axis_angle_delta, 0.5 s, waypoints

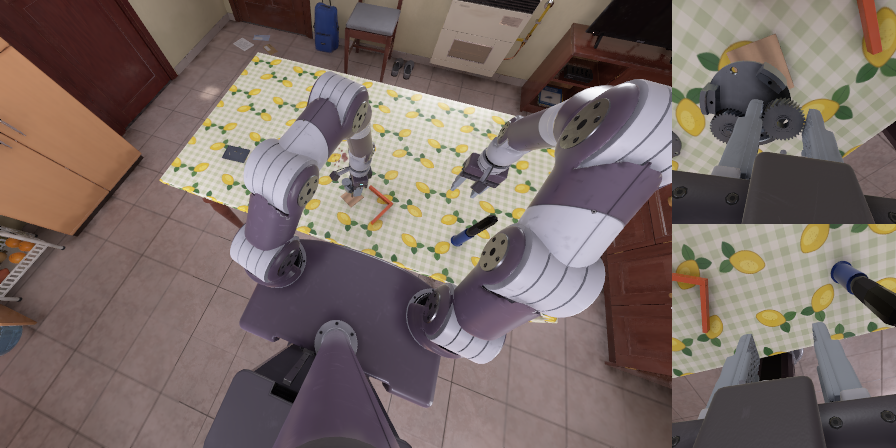R 460 -224 292, 1 0 -100, -8 -100 0, 50. L 445 103 131, 1 -1 -100, -87 -50 -1, 38. Base. Camera -4 19 884, 35 13 -93, 35 -94 0

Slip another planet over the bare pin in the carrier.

right position: 0.0 0.0 0.0; rotation: -0.99 0.12 0.02 0.1
left position: 0.0 0.0 -0.4; rotation: -0.12 -0.99 0.02 0.1; gripper: 2.7
base: 0.0 0.0 0.0
